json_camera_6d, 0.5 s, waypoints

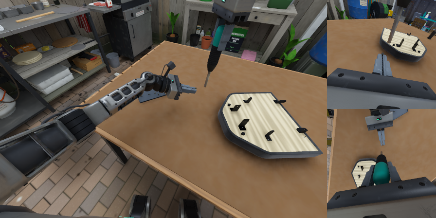R 177 -211 407, 0 65 76, -17 -75 64, 35. L 132 -84 569, 95 12 29, 10 77 -64, 2. Base. Head 4 50. Camera 485, 0 -64 -77
{"right": {"position": [0.177, -0.211, 0.407], "rotation": [-0.985, 0.128, -0.114, -0.172, -0.752, 0.637], "gripper": 0.035}, "left": {"position": [0.132, -0.084, 0.569], "rotation": [0.302, -0.632, -0.714, 0.097, 0.765, -0.636], "gripper": 0.002}, "base": [0.000, 0.000, 0.000], "head": [0.069, 0.873]}

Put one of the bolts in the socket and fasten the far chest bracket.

{"right": {"position": [0.185, -0.215, 0.416], "rotation": [-0.985, 0.129, -0.113, -0.171, -0.754, 0.635], "gripper": 0.025}, "left": {"position": [0.166, -0.086, 0.568], "rotation": [0.234, -0.644, -0.729, 0.109, 0.762, -0.638], "gripper": 0.000}, "base": [0.000, 0.000, 0.000], "head": [0.067, 0.873]}
